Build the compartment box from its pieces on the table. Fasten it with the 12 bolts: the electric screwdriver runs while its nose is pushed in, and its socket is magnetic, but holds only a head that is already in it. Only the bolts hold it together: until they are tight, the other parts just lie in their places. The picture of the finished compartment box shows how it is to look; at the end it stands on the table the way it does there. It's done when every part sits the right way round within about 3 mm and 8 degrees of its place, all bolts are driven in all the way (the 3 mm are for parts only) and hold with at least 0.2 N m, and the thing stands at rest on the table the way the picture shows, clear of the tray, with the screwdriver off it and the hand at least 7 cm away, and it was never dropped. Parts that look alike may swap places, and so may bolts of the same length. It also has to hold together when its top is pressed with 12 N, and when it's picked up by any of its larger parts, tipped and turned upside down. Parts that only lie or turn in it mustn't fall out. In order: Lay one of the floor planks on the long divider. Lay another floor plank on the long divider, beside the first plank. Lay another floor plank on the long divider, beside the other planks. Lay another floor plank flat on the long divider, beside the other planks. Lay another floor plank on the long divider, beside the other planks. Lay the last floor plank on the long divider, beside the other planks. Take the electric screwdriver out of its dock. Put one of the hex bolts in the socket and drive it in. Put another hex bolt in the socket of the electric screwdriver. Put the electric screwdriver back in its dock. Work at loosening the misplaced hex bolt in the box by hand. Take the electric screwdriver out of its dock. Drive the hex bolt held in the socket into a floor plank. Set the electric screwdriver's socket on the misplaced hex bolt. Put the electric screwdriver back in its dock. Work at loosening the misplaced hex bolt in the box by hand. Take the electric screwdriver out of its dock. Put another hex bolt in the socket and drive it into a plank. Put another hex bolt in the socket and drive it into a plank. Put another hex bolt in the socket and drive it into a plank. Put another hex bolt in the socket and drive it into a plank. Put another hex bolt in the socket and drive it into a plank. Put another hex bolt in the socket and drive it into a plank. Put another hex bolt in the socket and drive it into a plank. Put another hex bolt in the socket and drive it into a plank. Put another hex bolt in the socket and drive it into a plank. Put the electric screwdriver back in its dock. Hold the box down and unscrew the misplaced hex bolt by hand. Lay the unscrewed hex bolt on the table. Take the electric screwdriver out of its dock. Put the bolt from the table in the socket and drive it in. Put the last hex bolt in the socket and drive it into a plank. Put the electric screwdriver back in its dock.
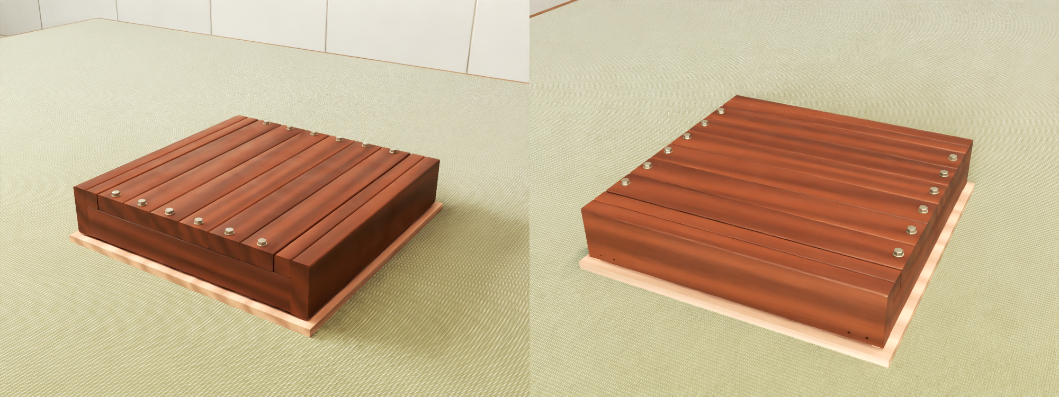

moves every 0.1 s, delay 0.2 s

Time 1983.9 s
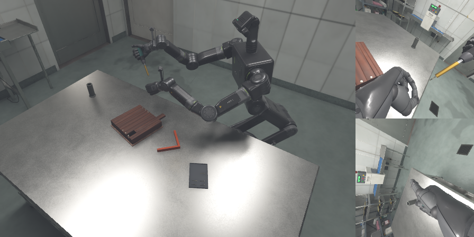C544 R420694608409506458473568568000t565595580i522545571m505544571r489541570l471546572e525723635 L456738577495554584596480519000t517459606i520449607m507456564r490458557l478458552e544728497

hold
hold
hold
hold
hold
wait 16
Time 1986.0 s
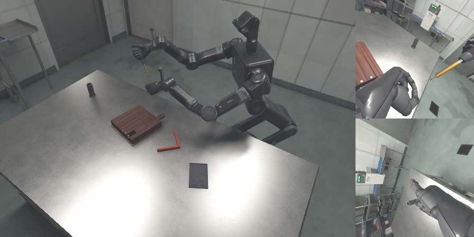C544 R420694608409506458473568568000t565595580i522545571m505544571r489541570l471546572e525723635 L456738577495554584596480519000t517459606i520449607m507456564r490458557l478458552e544728497

hold
hold
hold
hold
hold
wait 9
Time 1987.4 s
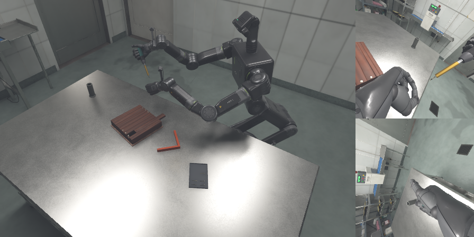C544 R420694608409506458473568568000t565595580i522545571m505544571r489541570l471546572e525723635 L456738577495554584596480519000t517459606i520449607m507456564r490458557l478458552e544728497

hold
hold
hold
hold
hold
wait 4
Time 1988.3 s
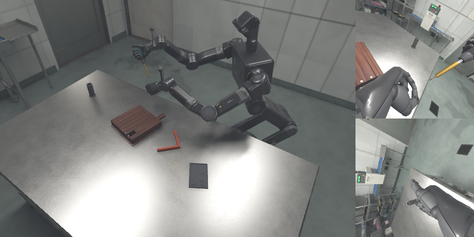C544 R420694608409506458473568568000t565595580i522545571m505544571r489541570l471546572e525723635 L456738577495554584596480519000t517459606i520449607m507456564r490458557l478458552e544728497

hold
hold
hold
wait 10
R501498497500499500500 L503499496
R501497489501497502500 L506499488498503501500t501500499i500499499m500500503r500501502l500500501
